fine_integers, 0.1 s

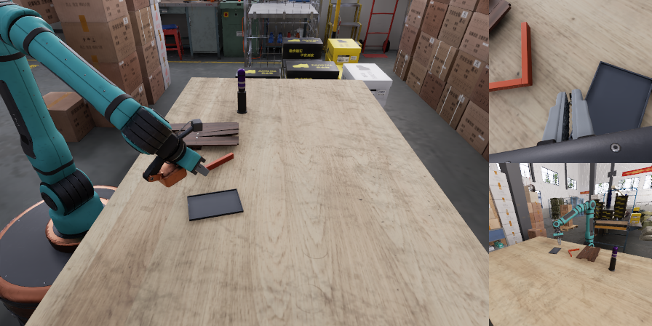R 568 -233 84, 47 36 -80, 63 -78 1, 6. Base. Camera 601 -898 572, 10 81 -58, 99 -14 -1
56830,-23330,8375,-26488,-9420,-8806,592,0,0,0

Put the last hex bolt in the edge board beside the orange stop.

56587,-19445,9457,-24815,-14227,-5887,4,16,-13,-1
